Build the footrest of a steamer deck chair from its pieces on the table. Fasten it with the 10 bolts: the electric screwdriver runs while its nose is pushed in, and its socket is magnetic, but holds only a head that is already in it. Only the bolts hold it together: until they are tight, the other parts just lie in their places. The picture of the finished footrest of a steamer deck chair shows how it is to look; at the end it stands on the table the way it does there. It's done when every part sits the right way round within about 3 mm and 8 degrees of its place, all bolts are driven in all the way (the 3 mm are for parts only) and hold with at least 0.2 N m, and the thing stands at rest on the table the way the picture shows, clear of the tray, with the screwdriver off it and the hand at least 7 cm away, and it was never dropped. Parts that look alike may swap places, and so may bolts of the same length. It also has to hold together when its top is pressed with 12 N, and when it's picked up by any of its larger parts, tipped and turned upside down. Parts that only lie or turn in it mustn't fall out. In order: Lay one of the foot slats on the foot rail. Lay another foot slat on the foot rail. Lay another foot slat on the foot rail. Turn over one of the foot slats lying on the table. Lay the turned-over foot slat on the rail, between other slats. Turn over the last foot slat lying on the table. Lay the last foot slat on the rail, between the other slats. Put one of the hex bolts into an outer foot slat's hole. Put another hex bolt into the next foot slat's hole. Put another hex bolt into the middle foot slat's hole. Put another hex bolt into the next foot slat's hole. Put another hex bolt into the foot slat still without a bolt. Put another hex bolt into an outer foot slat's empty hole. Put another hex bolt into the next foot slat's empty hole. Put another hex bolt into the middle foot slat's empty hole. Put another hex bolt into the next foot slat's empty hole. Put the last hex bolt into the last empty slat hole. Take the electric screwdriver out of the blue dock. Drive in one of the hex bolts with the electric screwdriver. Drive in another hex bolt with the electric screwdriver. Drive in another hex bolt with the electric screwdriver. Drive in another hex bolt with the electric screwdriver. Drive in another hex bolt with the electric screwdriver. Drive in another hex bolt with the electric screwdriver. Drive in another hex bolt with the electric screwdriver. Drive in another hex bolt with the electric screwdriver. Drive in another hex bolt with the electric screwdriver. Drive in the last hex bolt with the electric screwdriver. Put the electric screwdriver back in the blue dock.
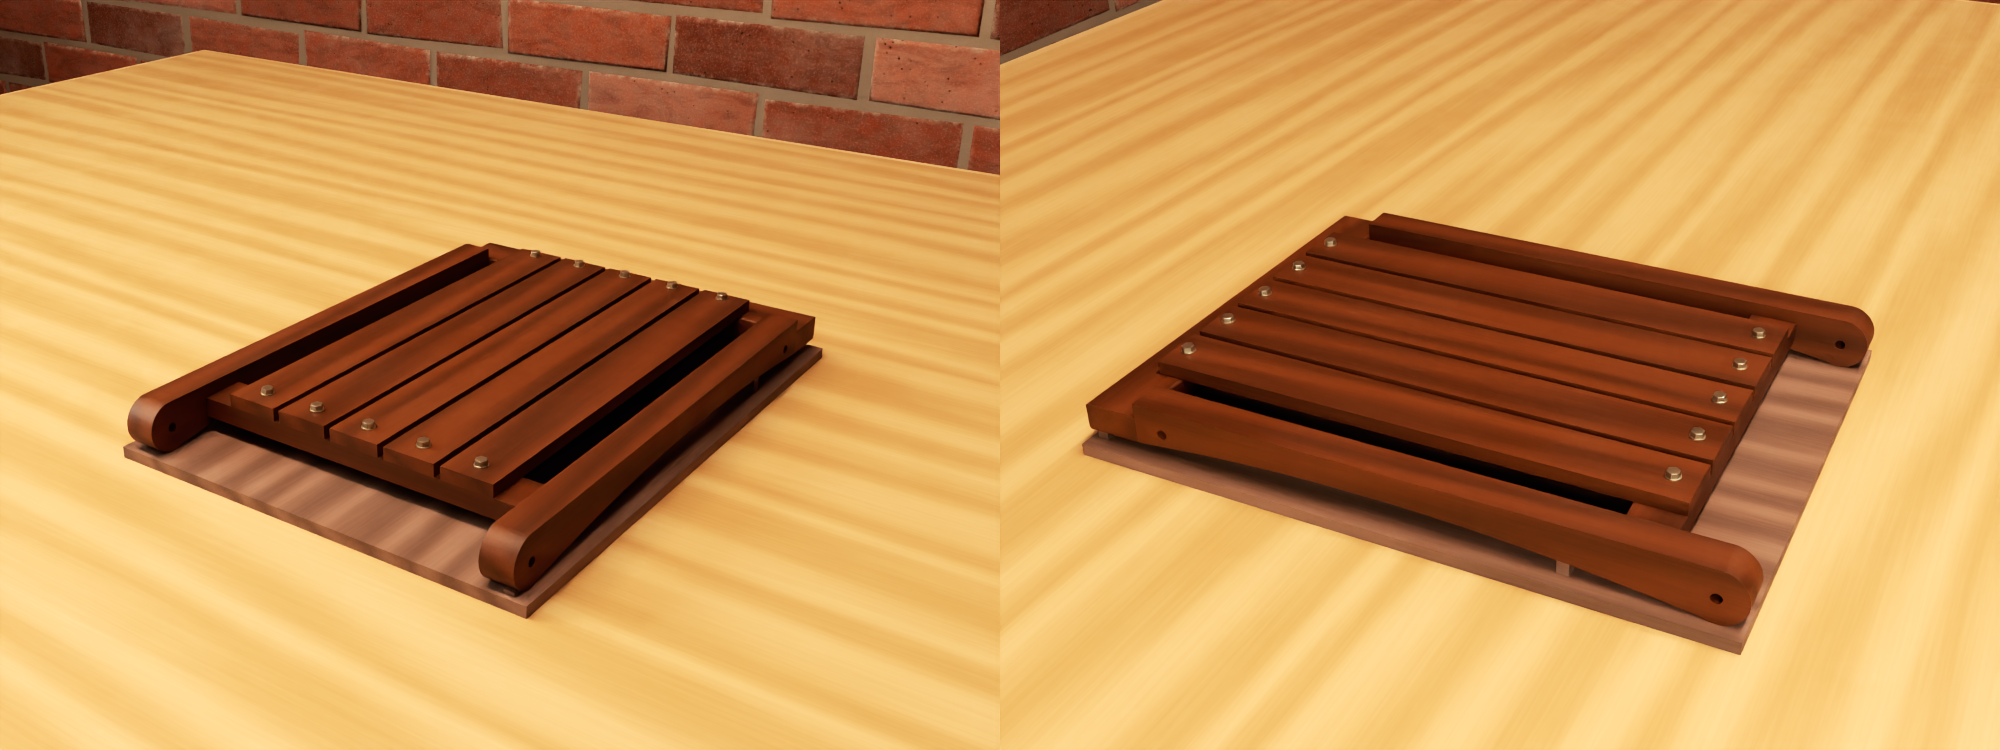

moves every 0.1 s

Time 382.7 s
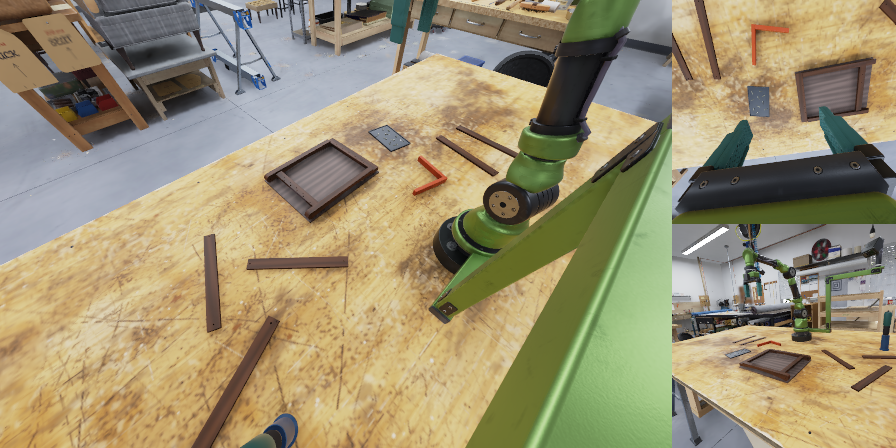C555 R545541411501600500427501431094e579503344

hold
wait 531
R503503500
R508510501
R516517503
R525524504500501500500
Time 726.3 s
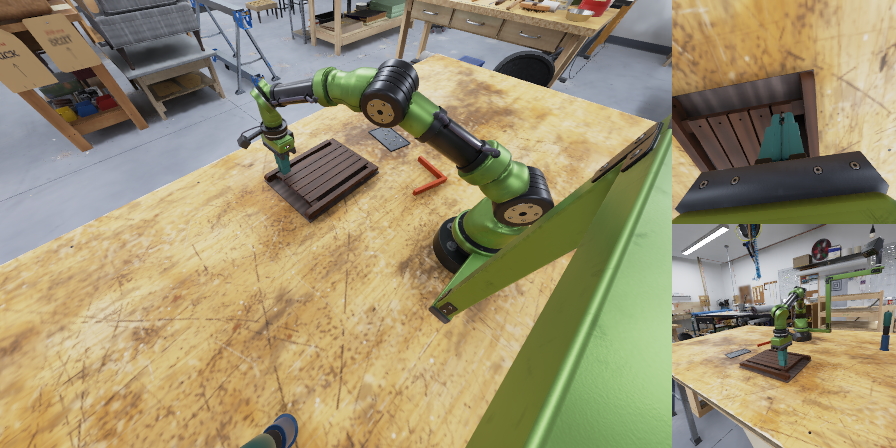C555 R463620389500600502431499573005e524542345

R500505500
R500507500
R500508501
R500500500
hold
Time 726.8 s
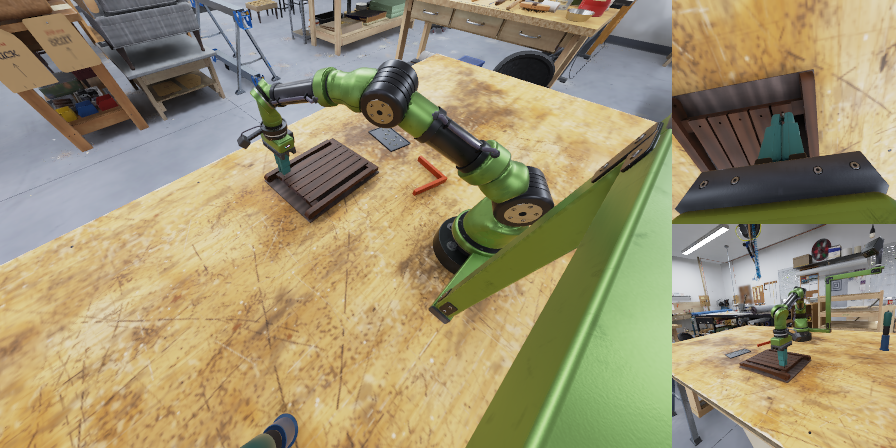C555 R463620389500600501431499573005e524542345

hold
hold
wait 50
R501498500
hold
hold
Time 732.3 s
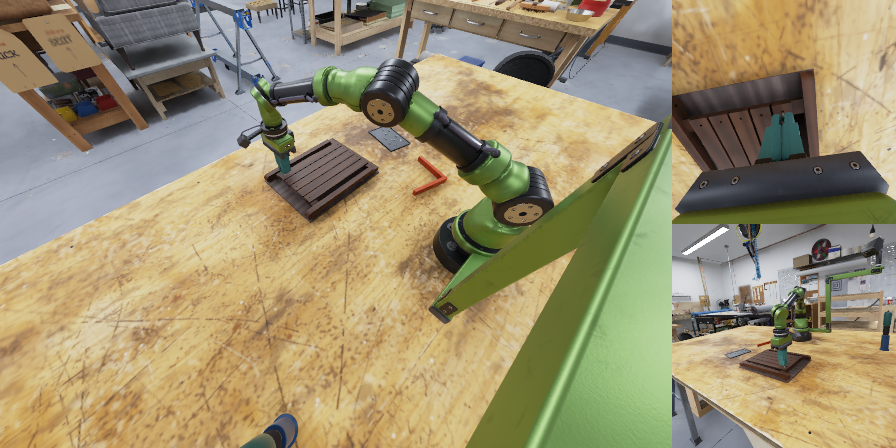C555 R463619389500600502431499573005e524541345

hold
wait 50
R499500500
R499501500
R500502500
R500502500
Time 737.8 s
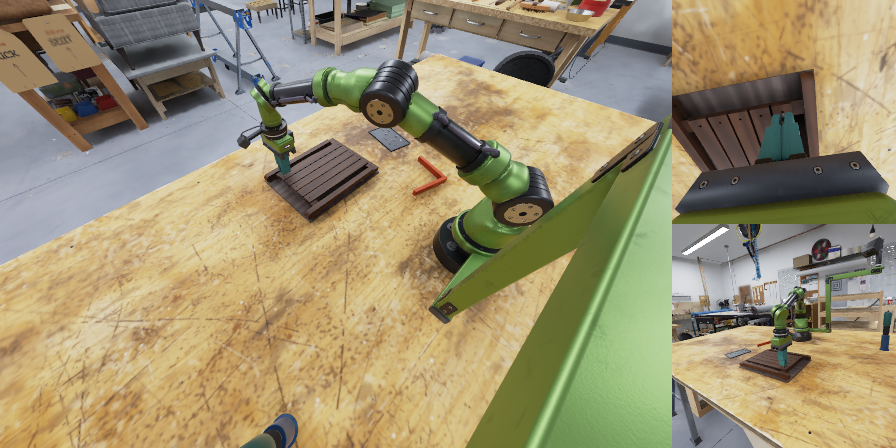C555 R463620389500600502431499573005e524542345

R500502499
hold
R499501499
R499501500
R500501501
R501501501
R502501500
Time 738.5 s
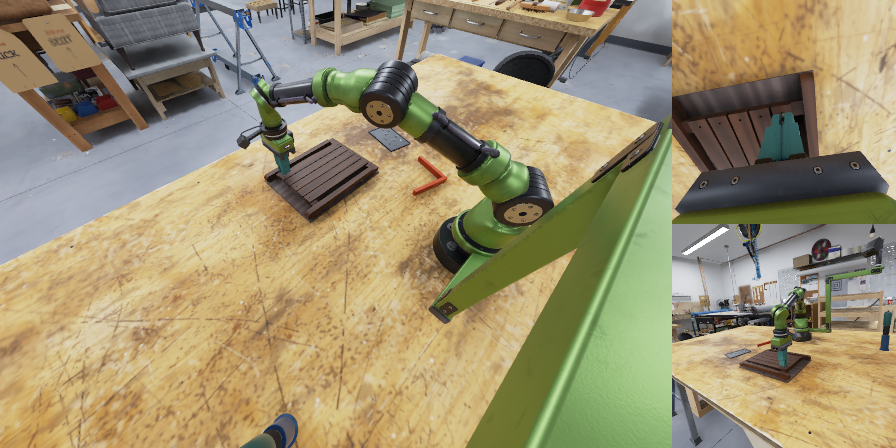C555 R462620389500600502431499573005e524542345

R501502499
hold
R500504499
R500506500
R500500500
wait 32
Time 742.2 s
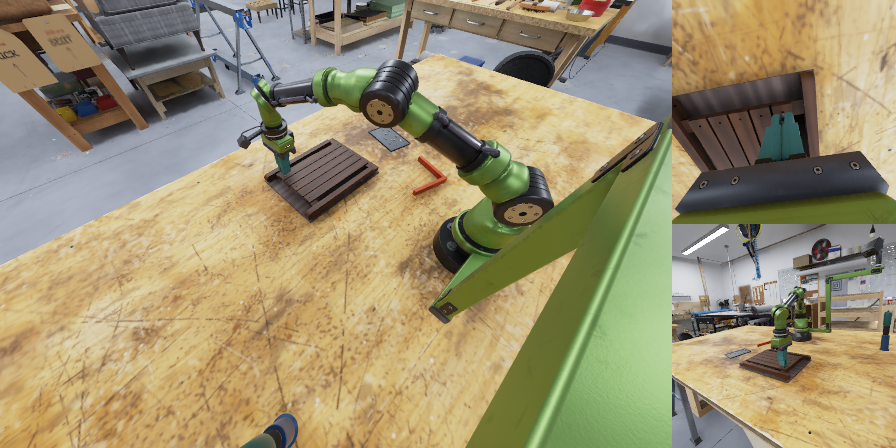C555 R463620389500600502431499573005e524542345

hold
hold
hold
hold
hold
hold
hold
hold
hold
hold
hold
hold
hold
hold
hold
hold
hold
hold
hold
hold
hold
hold
R500499499
R500498499
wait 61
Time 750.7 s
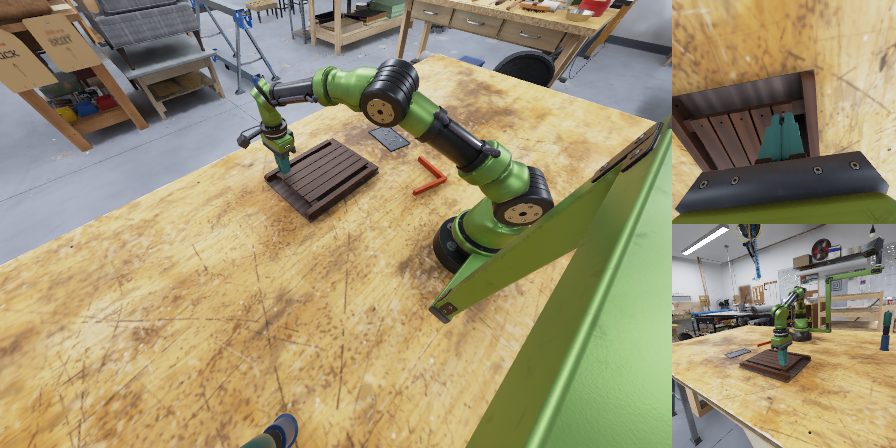C555 R463619389500600502431499573005e524541345

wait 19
R500501500
R500502501
R499502500
R499501500
hold
hold
R500500501
hold
R501501501
